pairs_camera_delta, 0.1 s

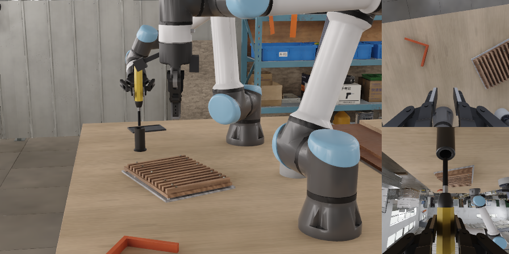R -191 -130 1955, 14 54 -83, 99 -3 14, 30. L -35 -48 1242, 0 97 25, 0 -25 97, 30. Camera 539, 0 -97 -23

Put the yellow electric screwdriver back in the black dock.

R: position x=+0 y=-1 z=+0 grip=-10 | L: position x=+0 y=+11 z=-31 rotation rx=-0.6 ry=-4.4 rz=-1.5
